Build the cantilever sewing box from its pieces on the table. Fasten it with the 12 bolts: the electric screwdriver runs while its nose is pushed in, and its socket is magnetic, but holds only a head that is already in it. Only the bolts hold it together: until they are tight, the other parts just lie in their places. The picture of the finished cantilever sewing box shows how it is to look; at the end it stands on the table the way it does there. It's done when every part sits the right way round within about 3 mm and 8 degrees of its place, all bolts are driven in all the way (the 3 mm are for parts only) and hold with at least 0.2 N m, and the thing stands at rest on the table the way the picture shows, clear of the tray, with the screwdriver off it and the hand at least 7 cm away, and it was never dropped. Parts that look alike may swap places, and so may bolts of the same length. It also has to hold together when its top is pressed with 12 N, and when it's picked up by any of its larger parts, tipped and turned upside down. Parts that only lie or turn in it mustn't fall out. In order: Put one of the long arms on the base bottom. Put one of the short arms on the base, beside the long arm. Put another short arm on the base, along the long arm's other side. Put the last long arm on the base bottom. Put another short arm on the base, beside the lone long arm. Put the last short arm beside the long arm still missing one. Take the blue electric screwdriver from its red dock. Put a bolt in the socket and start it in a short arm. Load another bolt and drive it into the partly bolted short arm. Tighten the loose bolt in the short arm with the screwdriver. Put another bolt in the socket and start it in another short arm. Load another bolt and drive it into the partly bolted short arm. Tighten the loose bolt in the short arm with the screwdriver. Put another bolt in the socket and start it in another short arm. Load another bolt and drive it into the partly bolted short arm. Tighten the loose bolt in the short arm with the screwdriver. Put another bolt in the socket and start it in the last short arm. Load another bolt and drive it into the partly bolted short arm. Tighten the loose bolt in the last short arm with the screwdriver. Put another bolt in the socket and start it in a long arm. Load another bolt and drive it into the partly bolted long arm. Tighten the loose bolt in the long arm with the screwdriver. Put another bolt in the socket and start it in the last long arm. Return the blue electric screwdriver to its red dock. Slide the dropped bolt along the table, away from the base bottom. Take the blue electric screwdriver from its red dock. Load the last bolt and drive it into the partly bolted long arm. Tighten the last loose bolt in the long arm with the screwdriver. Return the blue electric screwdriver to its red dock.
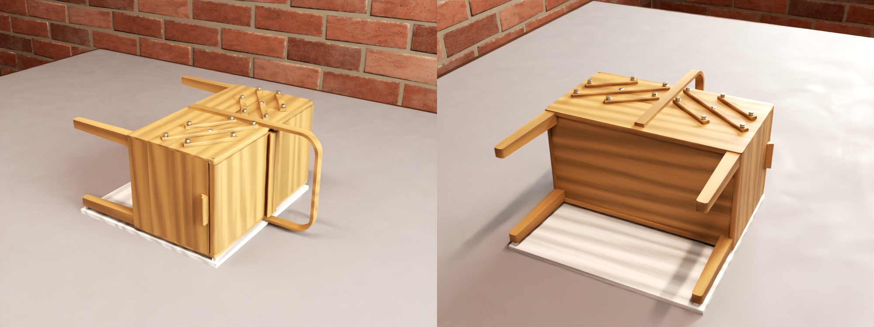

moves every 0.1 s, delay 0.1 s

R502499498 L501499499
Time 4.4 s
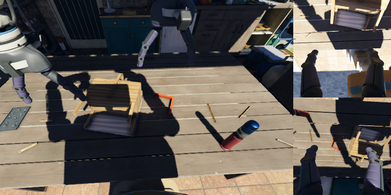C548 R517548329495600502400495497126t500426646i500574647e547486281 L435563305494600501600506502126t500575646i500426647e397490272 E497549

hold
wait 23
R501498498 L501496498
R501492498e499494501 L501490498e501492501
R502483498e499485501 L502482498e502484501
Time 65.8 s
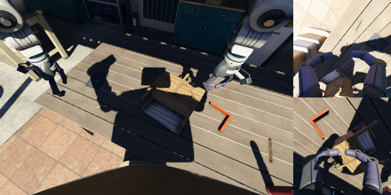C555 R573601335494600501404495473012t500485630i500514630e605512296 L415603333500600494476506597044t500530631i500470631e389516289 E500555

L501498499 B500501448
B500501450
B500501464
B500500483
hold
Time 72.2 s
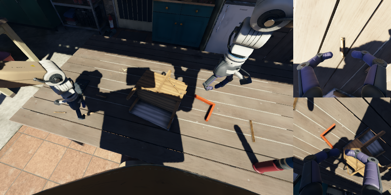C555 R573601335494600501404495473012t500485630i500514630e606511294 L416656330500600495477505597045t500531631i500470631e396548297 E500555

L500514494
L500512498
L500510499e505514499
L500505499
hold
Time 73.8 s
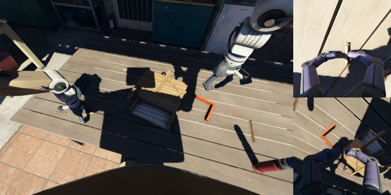C555 R573601335494600501404495473012t500485630i500514630e605511294 L415663328500600495476505597025t500521629i500480628e397553296 E500555

Lt500498500i500502501
Lt500497500i500503500
Lt500496499i500504499
Lt500495499i500505499
Lt500496499i500505499
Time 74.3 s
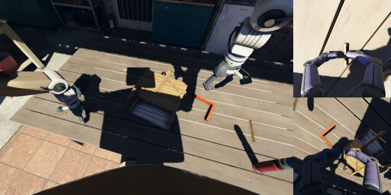C555 R573601335494600501404495473012t500485630i500514630e605511294 L415663328500600495476505597016t500517628i500484628e396553296 E500555

Lt500497500i500504499
Lt500497500i500504499
Lt500497500
Lt500503502i500497503
hold
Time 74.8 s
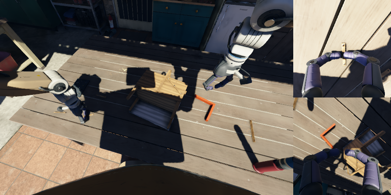C555 R573601335494600501404495473012t500485630i500514630e605511294 L415663328500600495476505597005t500511628i500490627e396553296 E500555

Lt500505502i500495503
Lt500505501i500495501
L500499501
hold
L500498500
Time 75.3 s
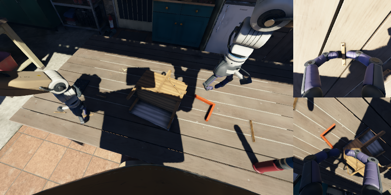C555 R573601335494600501404495473012t500485630i500514630e605511294 L415663328500600495476505597019t500518630i500483630e397553296 E500555

hold
Lt500499500
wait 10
L500499499i500501500
L500500500
L500501500t500499500
Lt500497499i500504498
L500499499
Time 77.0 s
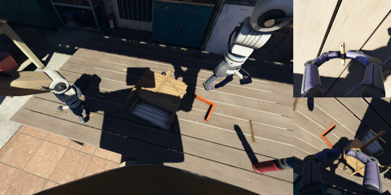C555 R573601335494600501404495473012t500485630i500514630e605511294 L415664329500600495476505597018t500518630i500483630e397554296 E500555

L500499499
Lt500499500i500502500
L500499499t500499500i500502500
Lt500499500
L500500499t500498500i500502500
hold
Lt500498500i500502500
hold
